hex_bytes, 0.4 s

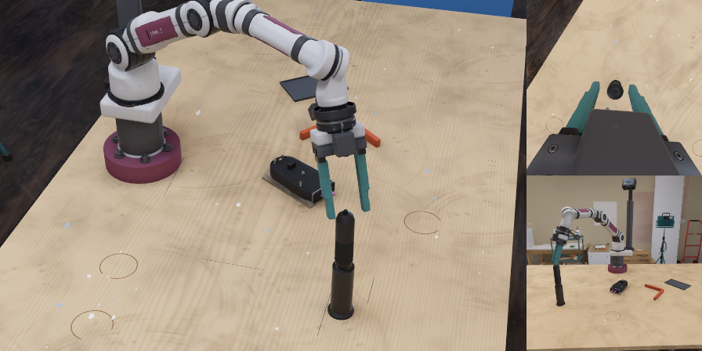R 131 916 1120, 15 92 -35, -96 6 -26, 48. Camera 1160, -1 60 80, 100 1 0

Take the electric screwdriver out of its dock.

6F882FAAC7A67257D5662
